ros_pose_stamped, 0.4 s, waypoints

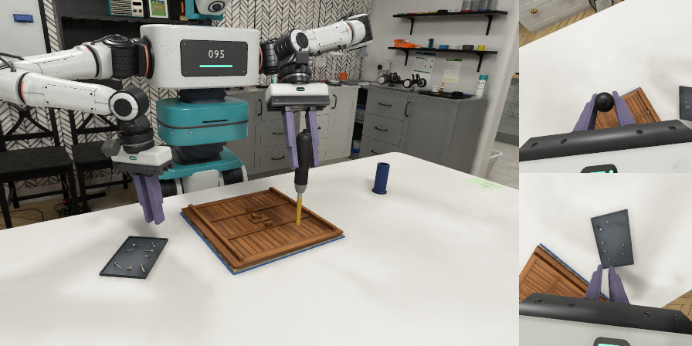R 373 -257 74, 2 12 -99, -82 -57 -9, 15. L 551 19 220, 46 -14 -88, -29 -96 0, 34. Base. Camera 1107 -431 457, -80 49 -35, 51 86 3
right_pose: {position: {x: 0.3730, y: -0.2571, z: 0.0740}, orientation: {x: -0.886, y: 0.459, z: 0.016, w: 0.057}}
right_gripper: {position: 0.0145}
left_pose: {position: {x: 0.5508, y: 0.0190, z: 0.2202}, orientation: {x: 0.958, y: -0.143, z: 0.247, w: 0.034}}
left_gripper: {position: 0.0343}
base: {forward: 0.0000, left: 0.0000, turn_left: 0.000}

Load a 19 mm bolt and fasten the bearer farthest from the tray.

right_pose: {position: {x: 0.3689, y: -0.2750, z: 0.0662}, orientation: {x: -0.720, y: 0.690, z: 0.034, w: 0.056}}
left_pose: {position: {x: 0.5504, y: 0.0191, z: 0.2217}, orientation: {x: 0.958, y: -0.142, z: 0.249, w: 0.034}}
left_gripper: {position: 0.0004}
